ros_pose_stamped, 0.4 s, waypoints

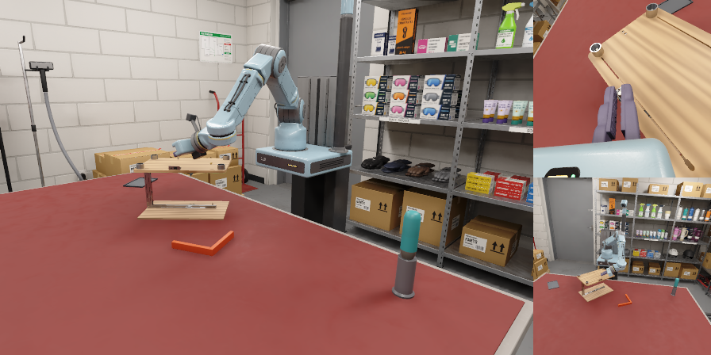R 667 71 232, 28 -85 -44, -95 -30 -3, 7. Base. Camera 1221 1088 450, -66 -71 -26, -73 68 1
pose: {position: {x: 0.6668, y: 0.0714, z: 0.2325}, orientation: {x: 0.681, y: -0.507, z: 0.433, w: 0.304}}
gripper: {position: 0.0068}
base: {forward: 0.0000, left: 0.0000, turn_left: 0.000}

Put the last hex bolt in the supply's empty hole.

pose: {position: {x: 0.6720, y: 0.0892, z: 0.2158}, orientation: {x: 0.690, y: -0.486, z: 0.439, w: 0.308}}
gripper: {position: 0.0079}
base: {forward: 0.0000, left: 0.0005, turn_left: 0.000}
